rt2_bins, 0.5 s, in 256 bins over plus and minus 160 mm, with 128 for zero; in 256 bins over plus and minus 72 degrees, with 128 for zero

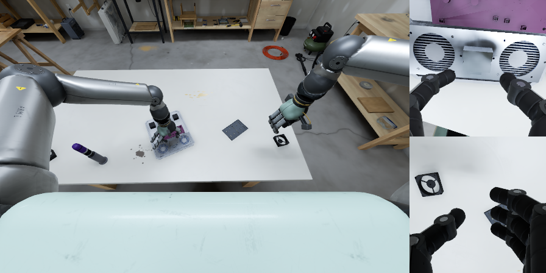R 459 -332 268, 0 1 -100, -19 98 1, 28, tips 0 -23 145, 23 22 147, 0 22 147, -23 22 146. L 500 190 82, -2 -1 -100, 44 -90 0, 50, tips 0 35 145, 23 -102 129, 0 -33 146, -23 -102 129. Base. Head 0 60. Camera 122 -1 765, 50 0 -87, 0 -100 0

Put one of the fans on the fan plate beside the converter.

0 131 120 119 128 128 139 161 128 119 128 128 136 128 128 136 128 128 137 128 127 131 141 128 128 132 154 128 128 128 128 128 128 128 128 128 128 128 128 128 128 128 128 128
